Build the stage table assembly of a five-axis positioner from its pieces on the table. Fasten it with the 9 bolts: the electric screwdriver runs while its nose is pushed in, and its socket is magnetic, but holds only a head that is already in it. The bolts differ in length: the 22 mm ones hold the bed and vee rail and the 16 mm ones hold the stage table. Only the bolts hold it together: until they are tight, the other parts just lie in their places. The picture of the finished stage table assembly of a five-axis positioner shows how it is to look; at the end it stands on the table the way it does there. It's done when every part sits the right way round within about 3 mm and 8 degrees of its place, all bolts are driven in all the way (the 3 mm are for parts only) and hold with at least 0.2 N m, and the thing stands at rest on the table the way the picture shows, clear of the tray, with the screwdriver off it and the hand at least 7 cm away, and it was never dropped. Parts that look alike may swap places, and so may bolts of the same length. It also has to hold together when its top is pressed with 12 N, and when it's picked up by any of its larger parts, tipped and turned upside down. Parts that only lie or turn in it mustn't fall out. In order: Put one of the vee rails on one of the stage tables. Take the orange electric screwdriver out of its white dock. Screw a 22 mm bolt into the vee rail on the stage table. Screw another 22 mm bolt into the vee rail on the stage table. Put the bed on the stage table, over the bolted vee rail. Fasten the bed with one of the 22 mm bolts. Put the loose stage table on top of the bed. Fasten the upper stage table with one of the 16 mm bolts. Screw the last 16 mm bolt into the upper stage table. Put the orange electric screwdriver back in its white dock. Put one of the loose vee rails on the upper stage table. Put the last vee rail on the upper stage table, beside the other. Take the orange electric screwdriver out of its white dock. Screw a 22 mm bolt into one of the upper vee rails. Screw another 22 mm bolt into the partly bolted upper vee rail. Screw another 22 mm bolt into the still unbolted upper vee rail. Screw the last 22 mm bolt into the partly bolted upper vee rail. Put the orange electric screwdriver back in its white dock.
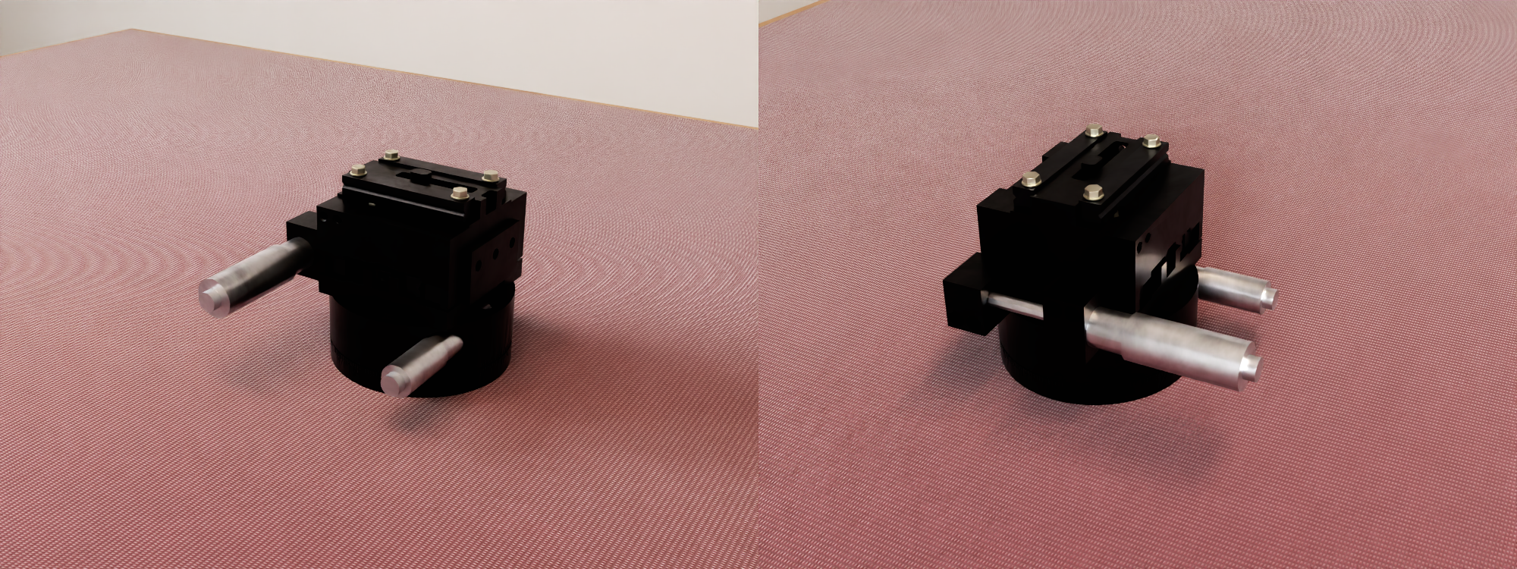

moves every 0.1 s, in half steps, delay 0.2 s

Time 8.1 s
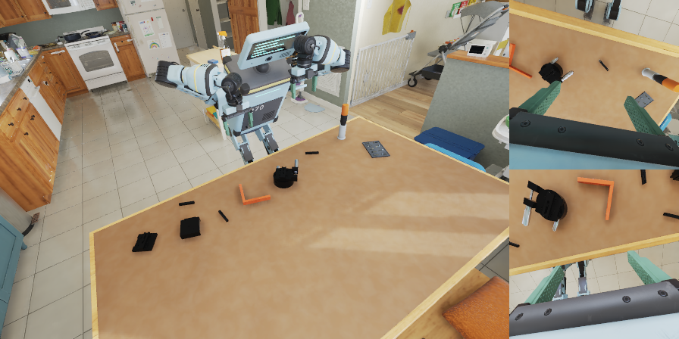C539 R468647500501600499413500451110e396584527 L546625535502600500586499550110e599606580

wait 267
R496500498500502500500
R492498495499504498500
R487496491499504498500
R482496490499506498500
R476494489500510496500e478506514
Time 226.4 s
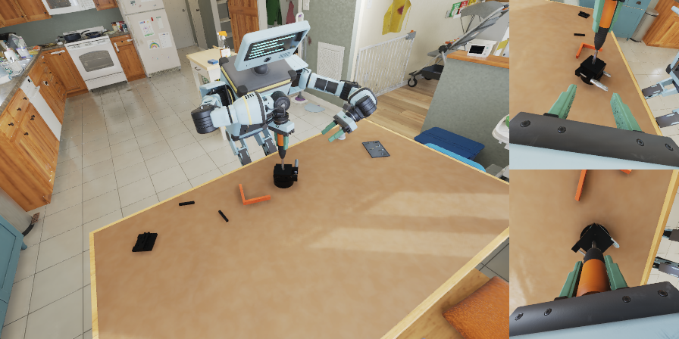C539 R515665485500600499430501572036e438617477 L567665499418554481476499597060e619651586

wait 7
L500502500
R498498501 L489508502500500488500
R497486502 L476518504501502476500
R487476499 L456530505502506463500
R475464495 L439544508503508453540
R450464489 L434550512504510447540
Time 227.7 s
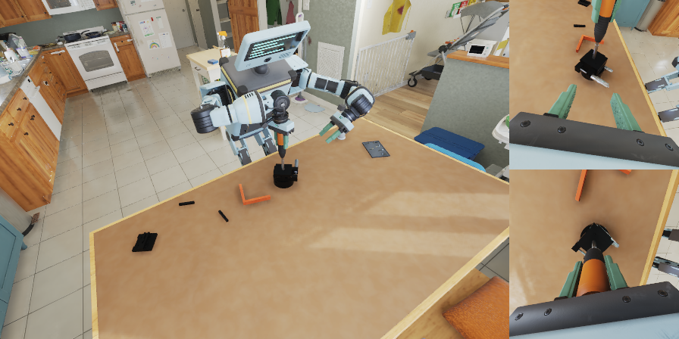C539 R514664485500600499430501572036e438616477 L564668499425564482477501597060e619649585

R430468483 L435556511508510445540
R415472479e417494511 L435556511506512444530
R409476480 L437552512508512445500e448460427
R412482481 L447546513510512449500
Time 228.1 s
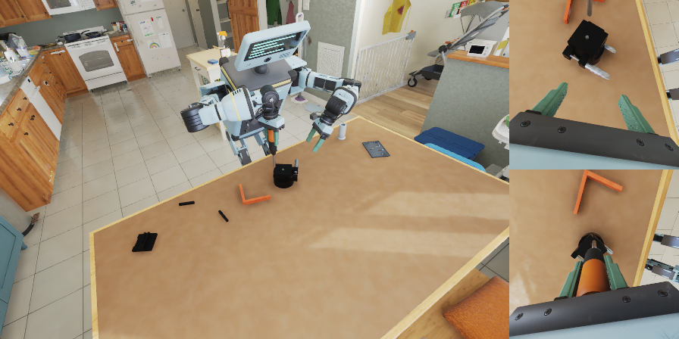C539 R502656482500600499430501572036e428615477 L549679502456589490487504599095e615643575

R419484481 L455538512509512451500
R435492485 L470530510508510461500
R453490490 L484516505506508472500
R475492495 L497508502503504486500
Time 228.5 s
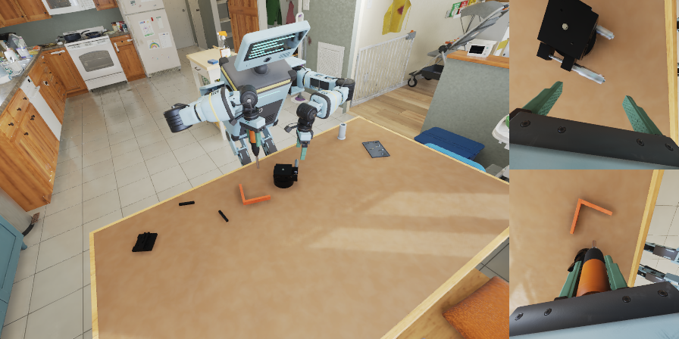C539 R483653478500600499430501572036e410615481 L537689504492600499497501600104e601635559

hold
L501500502
L501500502500500500500
hold
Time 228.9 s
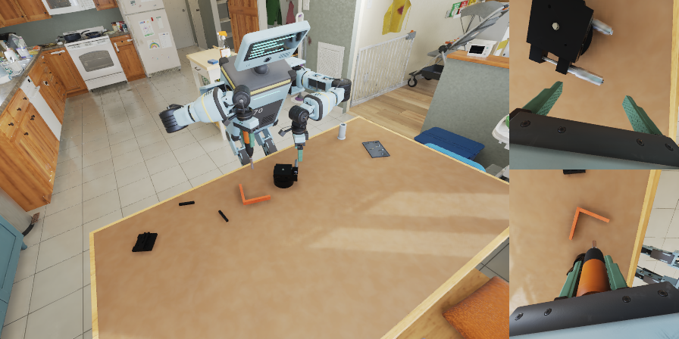C539 R478652477500600499430500571036e404616483 L536690505501600501500499600104e596634554

hold
B500498500
B500496500
L497500499 B500494500
B500493500
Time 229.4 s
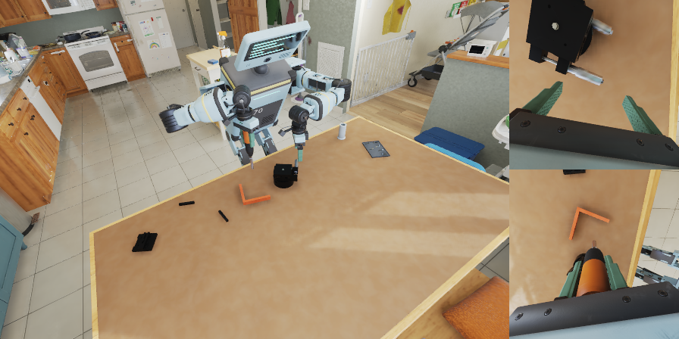C539 R478652477500600499430500572036e404616483 L536690504501600501500499600104e596634554

B500491500
B500489500
B500488500
B500487500
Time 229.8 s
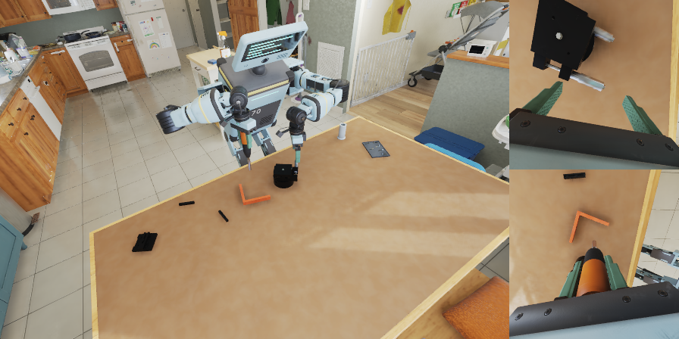C539 R475652475500600499430500572036e401616482 L533690503501600501500499600104e593634553

B500485500
B500483500
B499481500
B499480500
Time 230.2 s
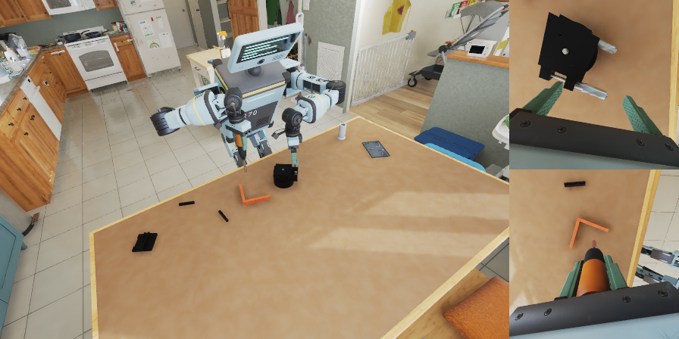C539 R470652472500600499430500572036e396616479 L527690500501600501500499600104e588634550

B500478500
B500477500
B500476500
B500474500
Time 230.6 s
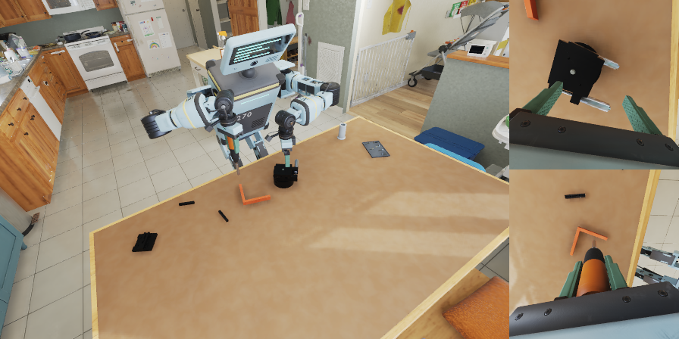C539 R461652467500600499430500572036e388616474 L519690495501600501500499600104e580634545

B500473500
B500472500
B499471500
B499469500
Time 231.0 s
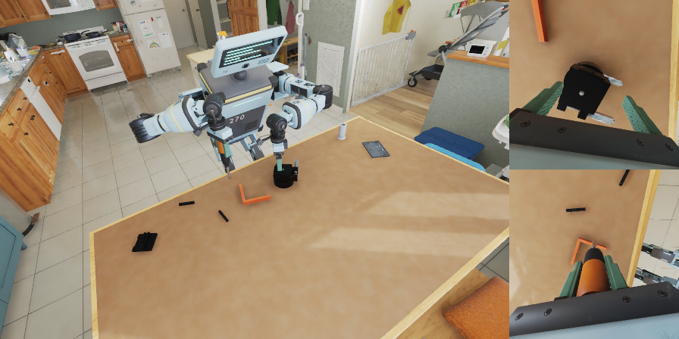C539 R451652461500600499430500572036e378616469 L509690489501600501500499600104e570634540

R498498501 B500468500
B500467500
B500466500
B500466500
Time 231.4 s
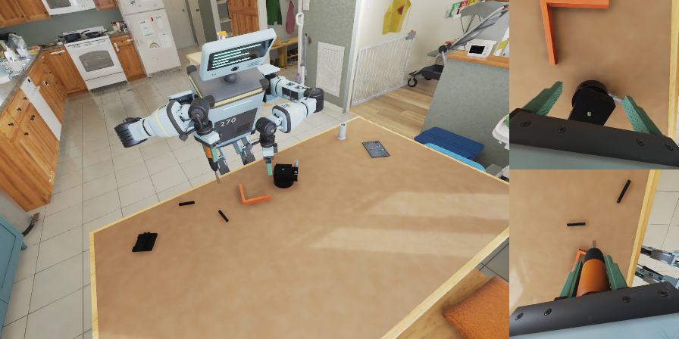C539 R439652455500600499430500572036e366616462 L496690483501600501500499600104e558634533

B500465500
B499464501
B499463501
B500462500
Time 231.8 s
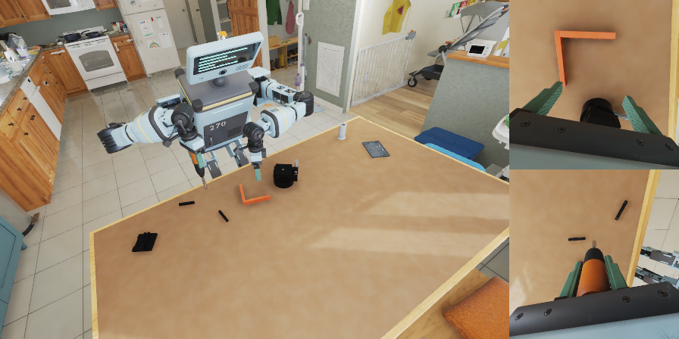C539 R426652447500600499430500572036e353616455 L483690475501600501500499600104e544634525

B500462500
B499462500
B499461500
B500460500
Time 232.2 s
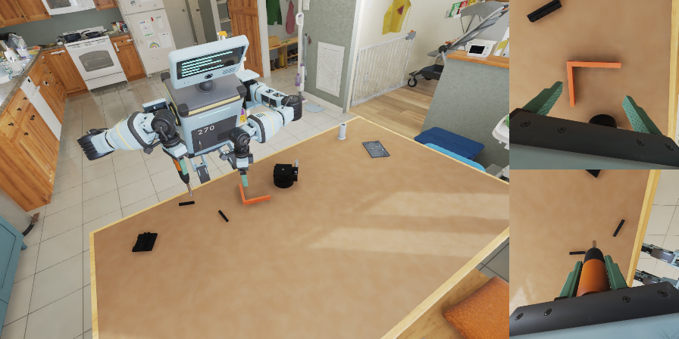C539 R411653439500600499430500571036e338616446 L468690467501600501499499600104e530634518

B500460500
B500460500
B500460500
B499460500
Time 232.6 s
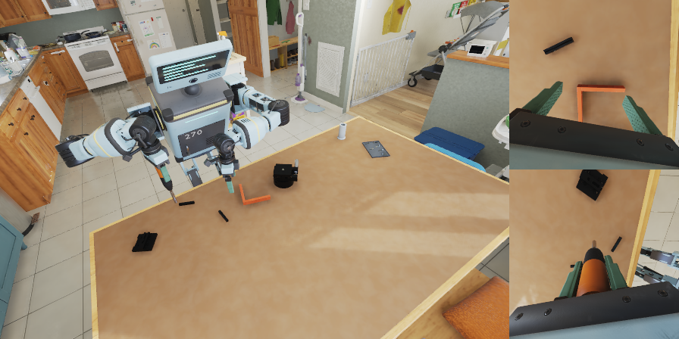C539 R395653430500600499430500571036e323616438 L453690458501600501499499600104e515634509

B499460500
B500460500
B500460500
B499460500
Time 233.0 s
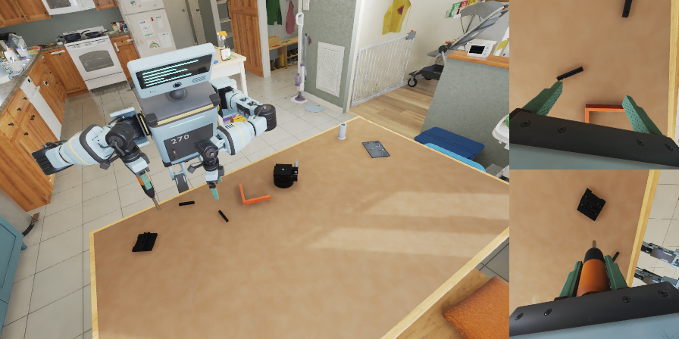C539 R380652421500600499430500571036e307616429 L437690449501600501499499600104e499634500

B499461500
B500461500
B500462500
B500462500
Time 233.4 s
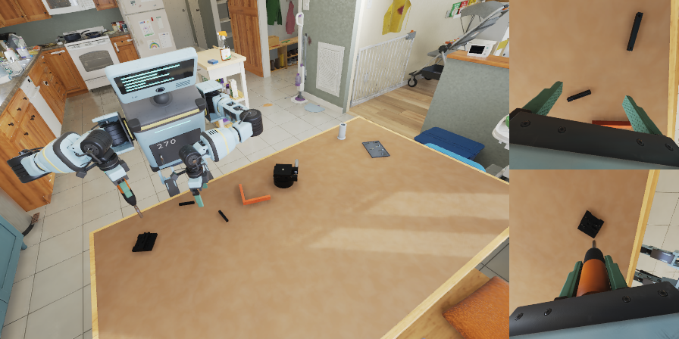C539 R364652413500600499430500571036e292616420 L422690441501600501499499600104e483634492

B500463500
B499463500
B499464500
B500465500
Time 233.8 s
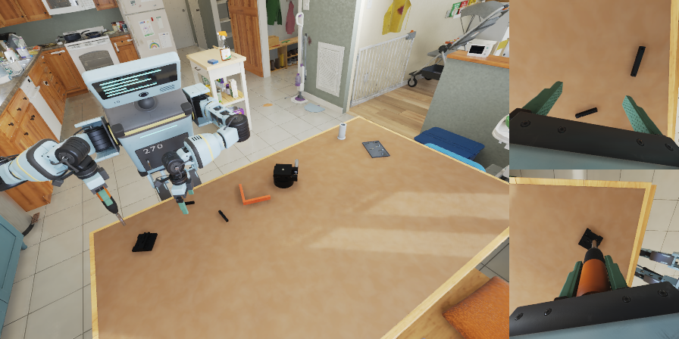C539 R350652404500600499430500571036e277616412 L407690432501600501499499600104e469634483

B500466500
B500467500
B500468501
B499469501
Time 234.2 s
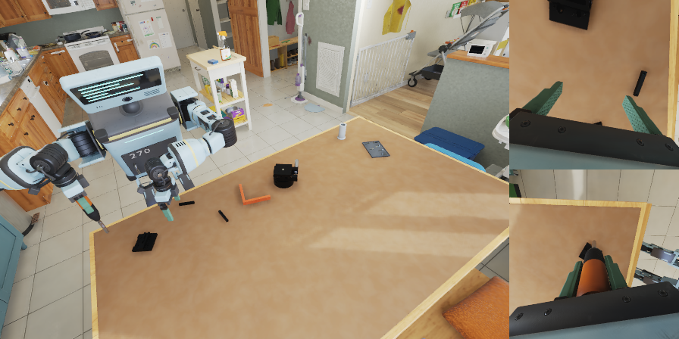C539 R336653397500600499430500571036e263616404 L394690425501600501499499600104e455634476

B499470500
B500471500
B500473500
B500474500
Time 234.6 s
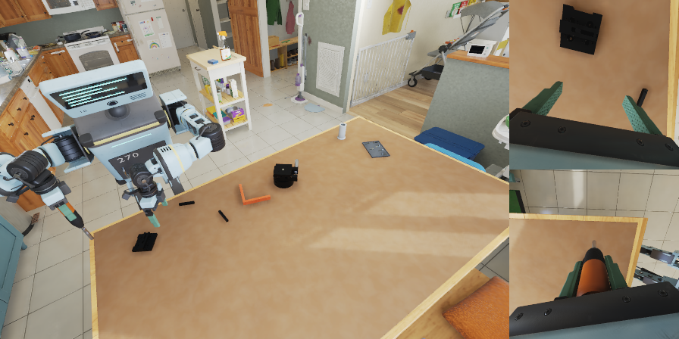C539 R324652390500600499430500571036e251616397 L382690418501600501499499600104e443634469

B500475500
B500476500
B499477500
B499479500
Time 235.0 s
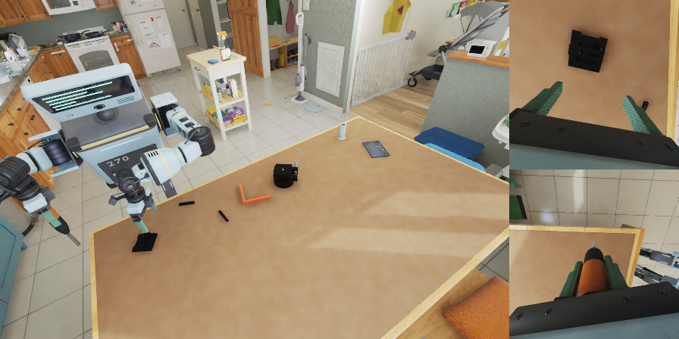C539 R314652385500600499430500571036e241616392 L372690413501600501499499600104e433634463

B500481500
B500483500
B500484500
B500485500
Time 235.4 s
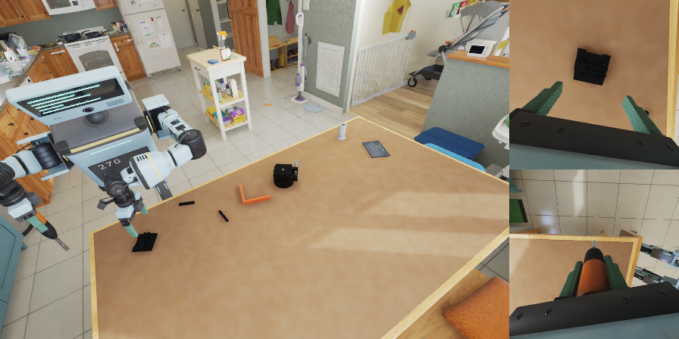C539 R306652380500600499430500571036e233616387 L364690408501600501499499600104e424634459

B500487500
B500489500
B500490500
B500492500
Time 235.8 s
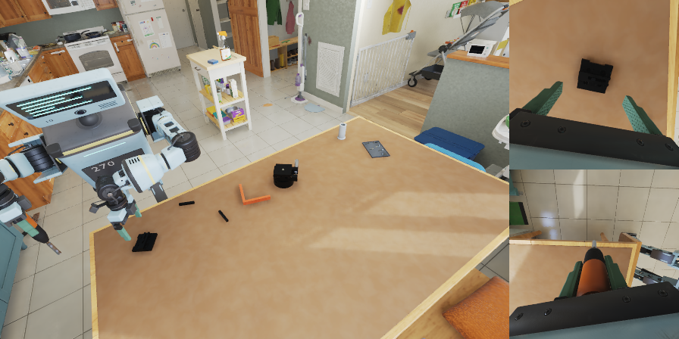C539 R301653377500600499430500571036e227616384 L358690405501600501499499600104e419634455

B500494500
B500496500
B500497500
hold
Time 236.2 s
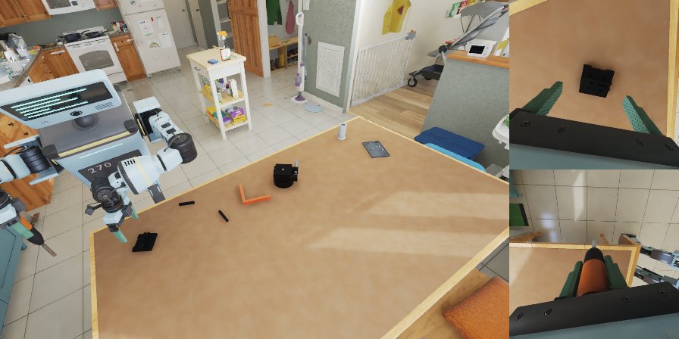C539 R298653375500600499430500571036e224616382 L356690403501600501499499600104e415634453

hold
hold
hold
hold
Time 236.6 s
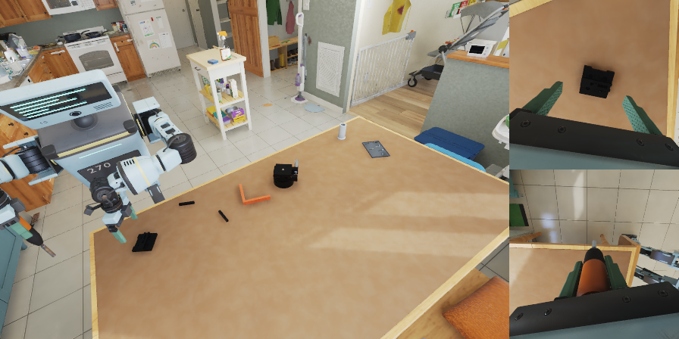C539 R298652375500600499430500571036e223616382 L355690403501600501499499600104e415634453

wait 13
L501502502
L508518505
L514538507
L518556510
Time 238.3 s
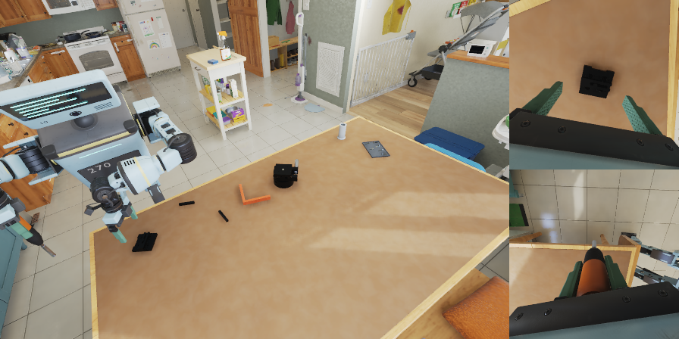C539 R298652375500600499430500571036e223616382 L355691403501600501499499600104e415634453

L519566507
L513560506
L508546505
L504524502
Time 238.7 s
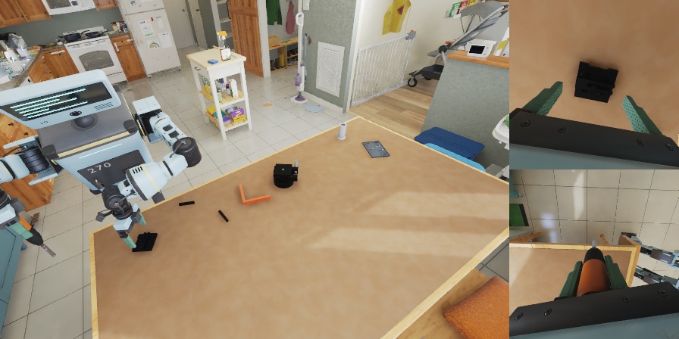C539 R298652375500600499430500571036e223616382 L359704405501600501499499600104e417640455

L503508501
hold
hold
hold
hold
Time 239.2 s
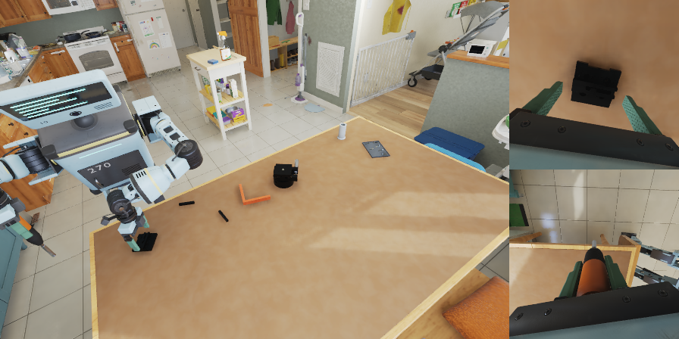C539 R298652375500600499430500571036e223616382 L360708405501600501499499600104e418644456

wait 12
L498506501
L499522503e497504499
L499534503
L499534503
L499528503
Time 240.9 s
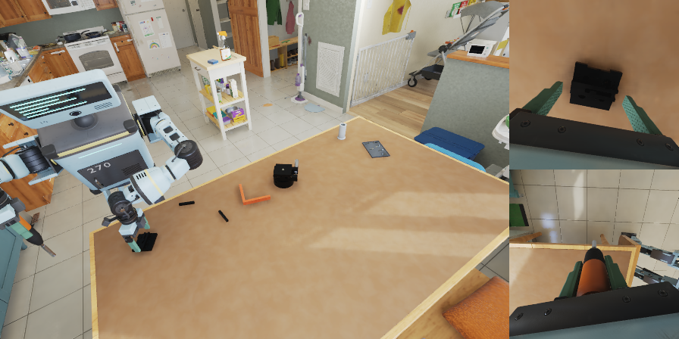C539 R298652375500600499430500571036e223616382 L360711406501600501499499600104e418644456

L500512500
L500504500
L500500500500500500460
L500500500500500500460
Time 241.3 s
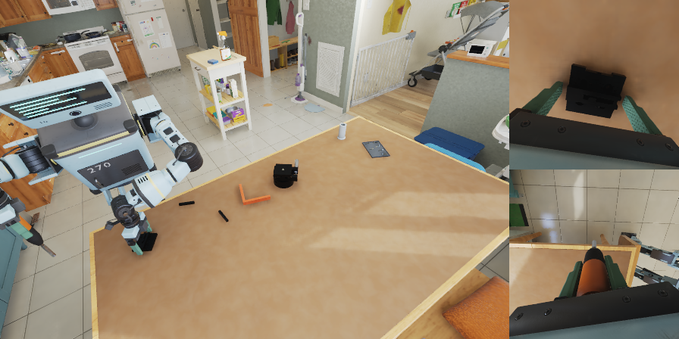C539 R298653375500600499430500571036e223616382 L360716406501600501499499600104e417647457

L500500500500500500460
L500500500500500500460
L499500503500500500490
L499500503500500500490
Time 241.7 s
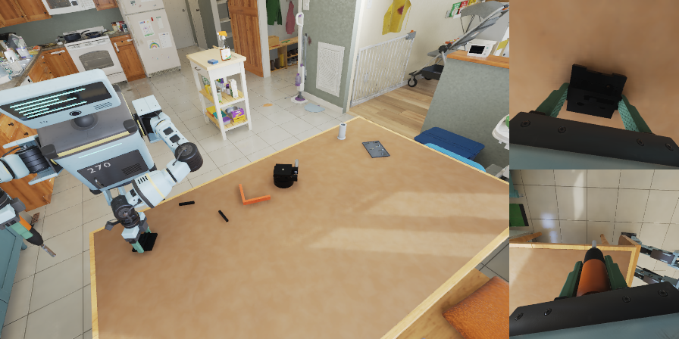C539 R298652375500600499430500571036e223616382 L360716406501600501499499600081e417647456

L501500502500500500490
L500490500
L500480500
L500472500500500500500
L500472500
L499482498
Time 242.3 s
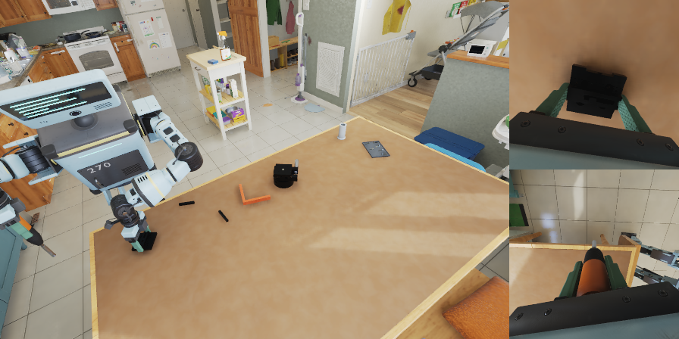C539 R298652375500600499430500571036e223616382 L360714406501600501499499600082e417646457

hold
hold
hold
hold
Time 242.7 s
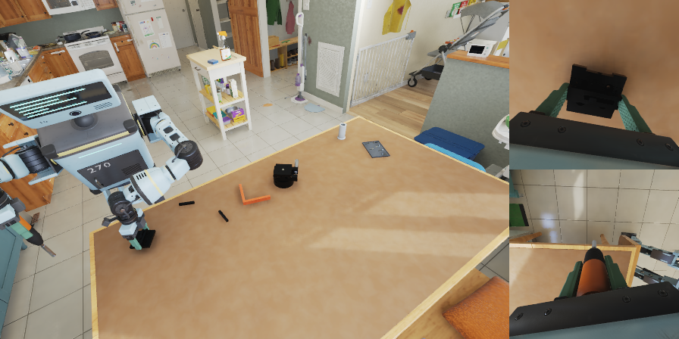C539 R298652375500600499430500571036e223616382 L360711406501600501499499600082e418645456

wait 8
L502496503
L519492511500494500500
L542486521500488500500
L564480533500484500500e550482544
L578476543500480500500
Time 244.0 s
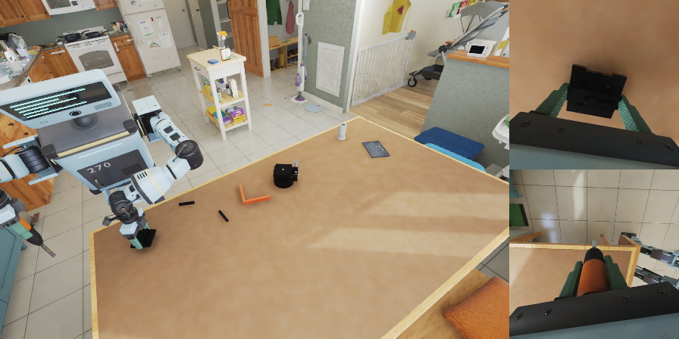C539 R298653375500600499430500571036e223616382 L362710407501600501497499600082e419644458

L585476550500478500500
L587478554500478500500e557482577
L587480551502478499500
L587480551502478499500
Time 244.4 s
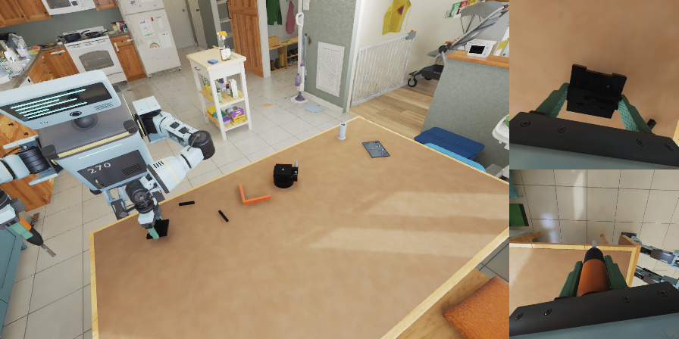C539 R298652375500600499430500571036e223617382 L378705416501600501483499599082e432641471

L588480548500480500500e539484587
L591480546500480500500
L592482548500478500500
L589486550502478499500
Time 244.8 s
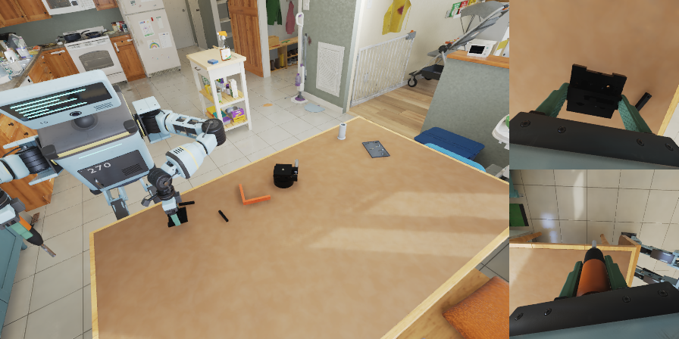C539 R298652375500600499430500571036e223616382 L397701427501600501467499594082e442638490

L590484551502480499500
L590482551500480500500e511486583
L590482551500478500500
L590484551500478500500
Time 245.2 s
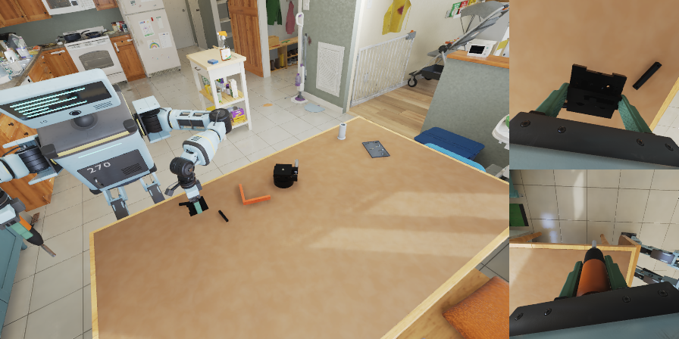C539 R298653375500600499430500571036e223616382 L418698438501600502452499588082e447636509

L590486551500478500500
L589486550500478500500
L588486548502480499500
L590488547502480499500
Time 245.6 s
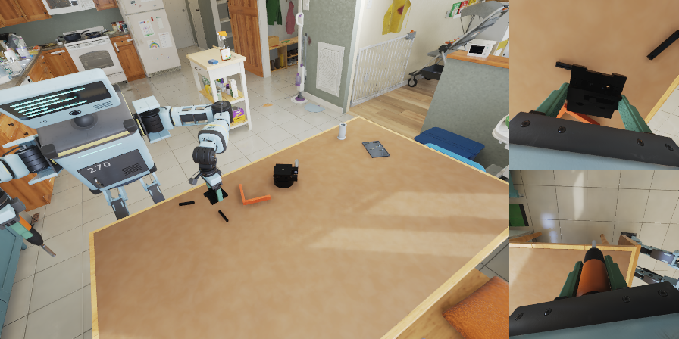C539 R298652375500600499430500571036e223616382 L438694449500600501438499578082e448634526

L588488548499478498500
L589488550499476498500
L587488551500476500500
L587486551500478500500
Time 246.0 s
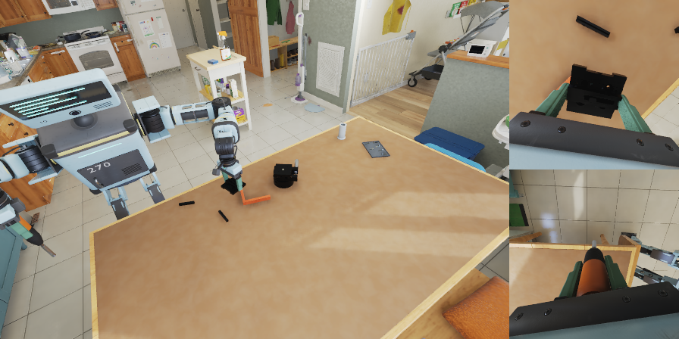C539 R298653375500600499430500571036e223616382 L458692460500600501426499567082e446634536

L590486551501478497500
L591488549501476497500
L592488550500474500500e501492497
L588490552500474500500
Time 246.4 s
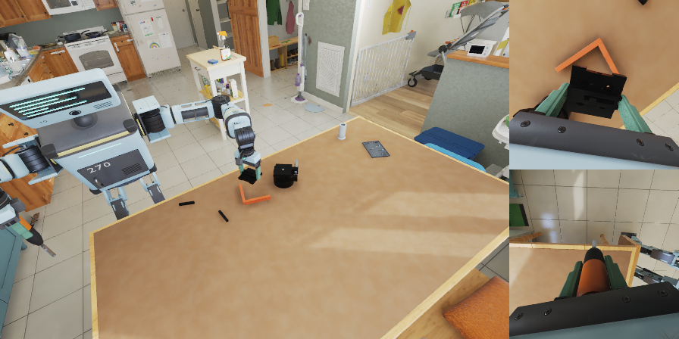C539 R298652375500600499430500571036e223616382 L478689471500600501415499553082e445634541

L586494549501474497500
L581500545501474497500
L565504534500474500500
L547508525500476500500
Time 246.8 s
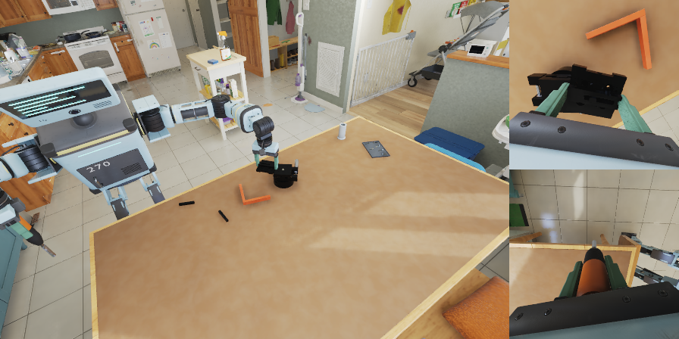C539 R298653375500600499430500571036e223616382 L498687482499600501406499535082e446633539

L525504513501486497500
hold
hold
hold
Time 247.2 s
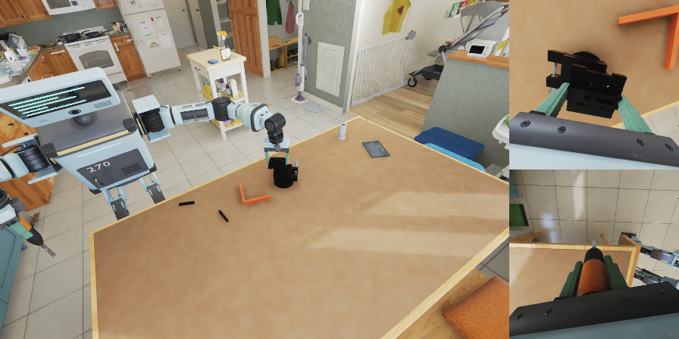C539 R298653375500600499430500571036e223616382 L509689488499600501402499519082e447633535

hold
B500503500
B500510500
B500517500
B500519500
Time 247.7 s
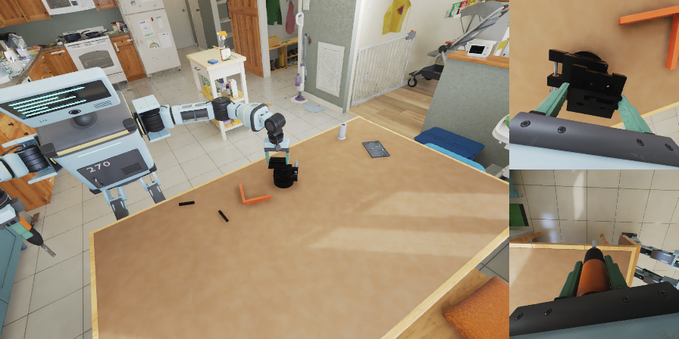C539 R298653375500600499430500571036e223616382 L509689488500600501402500519082e447633535

B500514500
L497498499
hold
hold
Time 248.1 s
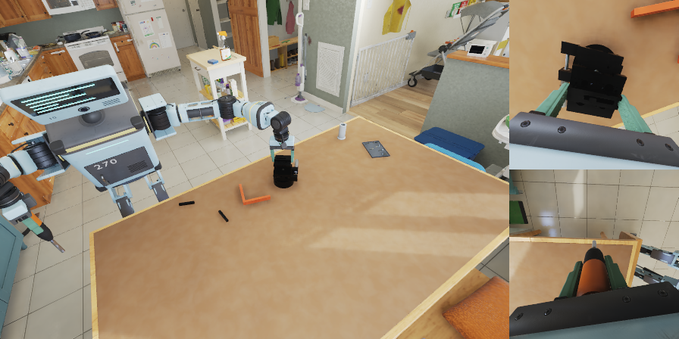C539 R305652379499600499430500571036e230616385 L516689492500600501402499519082e453633538

hold
hold
hold
hold
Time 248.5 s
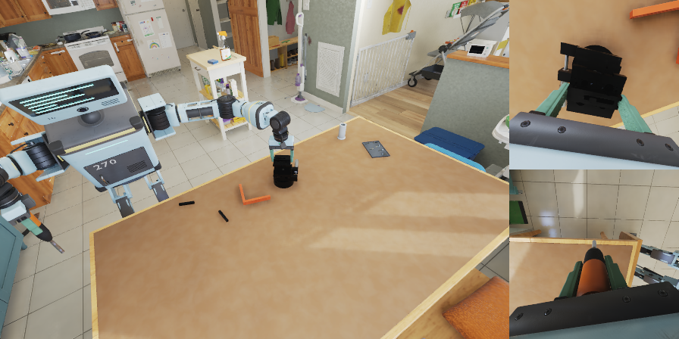C539 R304653379500600499430500571036e229616385 L515689492500600501402500519082e453634538

hold
hold
hold
hold
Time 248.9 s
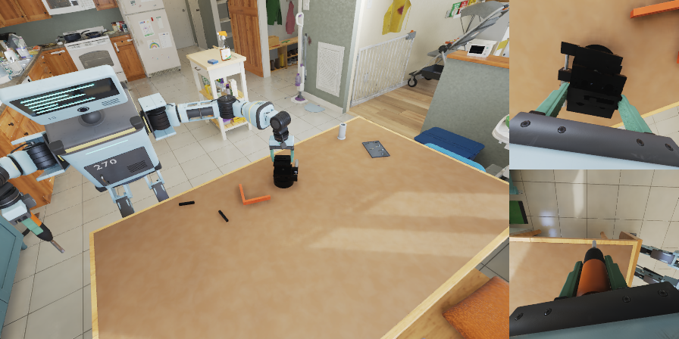C539 R304653379500600499430500571036e229616385 L515689492500600501402500519082e453634538

hold
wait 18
L499504487
L499512469
L499522469
